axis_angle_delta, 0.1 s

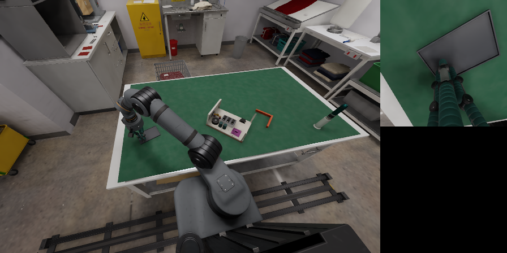R 538 372 21, -1 0 -100, 54 -84 0, 14. Base. Camera 12 153 766, 58 -13 -80, -22 -98 0

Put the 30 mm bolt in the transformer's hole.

position: 0.0 0.0 0.6; rotation: -0.47 0.88 -0.03 0.1; gripper: 3.4
base: 0.0 0.0 0.0
